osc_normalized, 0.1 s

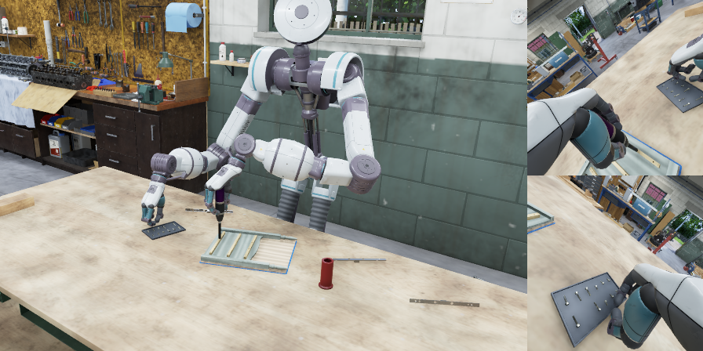R 711 -283 777, 0 0 -100, 98 21 0, 0, tips 25 44 133, 27 73 135, 9 54 93. L 669 20 912, -2 2 -100, -98 21 2, 24, tips 24 -30 152, 34 -74 154, 10 -74 154. Base. Camera 1916 1053 1608, -78 -53 -33, -56 82 3

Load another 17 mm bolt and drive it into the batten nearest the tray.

[0.000, 0.000, 0.000, 0.000, 0.000, 0.000, 1.00, 0.000, 0.000, 0.000, 0.000, 0.000, 0.000, 0.000, 0.000, 0.000, 0.000, 0.000, 0.000, 0.000, 0.000, 0.000, 0.86, 0.000, 0.000, 0.000, 0.000, 0.000, 0.000, 0.000, 0.000, 0.000, 0.000, 0.000, 0.000]
